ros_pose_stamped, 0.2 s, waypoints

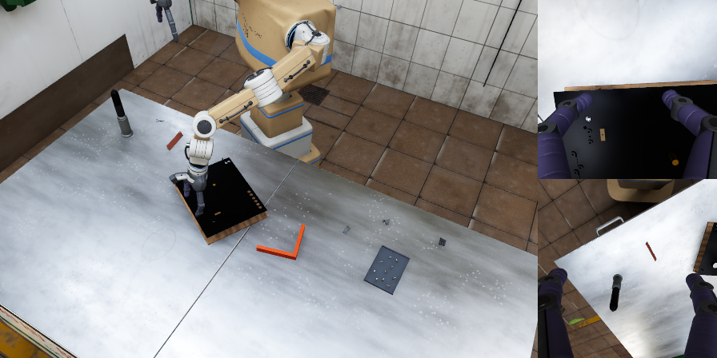R 400 -86 423, 0 0 -100, 0 100 0, 126, tips 0 -74 146, 0 74 147. L 576 419 96, 26 0 -97, -2 -100 0, 76, tips 0 46 146, 0 -46 147. Base. Camera 825 1349 1270, -33 -57 -75, -86 51 0
right_pose: {position: {x: 0.4000, y: -0.0860, z: 0.4232}, orientation: {x: 0.000, y: -1.000, z: 0.001, w: 0.001}}
right_gripper: {position: 0.1261}
right_thumb: {thumb_x: 0.0000, thumb_y: -0.0744, thumb_z: 0.1461}
right_index: {index_x: 0.0000, index_y: 0.0736, index_z: 0.1467}
left_pose: {position: {x: 0.5764, y: 0.4188, z: 0.0958}, orientation: {x: 0.992, y: -0.009, z: 0.129, w: 0.001}}
left_gripper: {position: 0.0755}
left_thumb: {thumb_x: 0.0000, thumb_y: 0.0465, thumb_z: 0.1458}
left_index: {index_x: 0.0000, index_y: -0.0456, index_z: 0.1467}
base: {forward: 0.0000, left: 0.0000, turn_left: 0.000}

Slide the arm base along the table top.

right_pose: {position: {x: 0.3997, y: -0.0867, z: 0.4230}, orientation: {x: 0.000, y: -1.000, z: 0.001, w: 0.001}}
left_pose: {position: {x: 0.5859, y: 0.4083, z: 0.0763}, orientation: {x: 0.992, y: -0.009, z: 0.126, w: 0.000}}
left_gripper: {position: 0.0760}
left_thumb: {thumb_x: 0.0000, thumb_y: 0.0467, thumb_z: 0.1458}
left_index: {index_x: 0.0000, index_y: -0.0458, index_z: 0.1461}
base: {forward: 0.0000, left: -0.0001, turn_left: 0.000}
